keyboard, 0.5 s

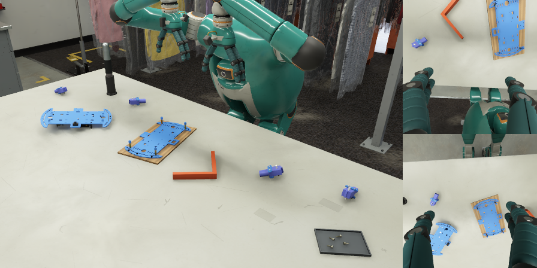R -112 391 1359, 0 100 0, 73 0 -68, 126, tips 0 -75 146, 12 74 147, -12 74 147. L 64 391 1132, 1 100 0, -73 1 68, 126, tips 0 75 145, 12 -74 147, -12 -74 147. Base. Camera 651, 0 48 88, 100 0 0

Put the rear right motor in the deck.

B -2 42 0.0
